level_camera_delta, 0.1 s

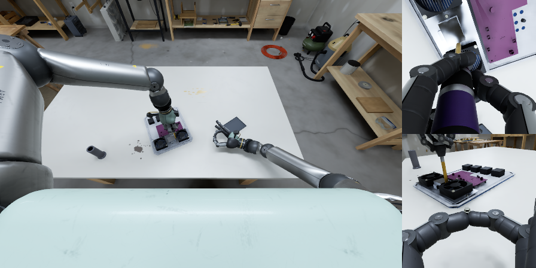R 72 679 379, -94 3 34, 34 1 94, 0, tips 0 -9 128, 23 84 143, 0 5 131, -23 79 145. L -155 615 402, 3 100 7, 0 -7 100, 24, tips 0 8 144, 23 -2 147, 0 -33 146, -23 10 140. Base. Head 0 60. Camera 749, 0 87 50, 100 0 0

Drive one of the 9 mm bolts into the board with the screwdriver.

R500500500500500500501t500506495i500505497m500495499r500500500 L499501500500500500486t500482491i500501500m500527491r500500500 B500500500
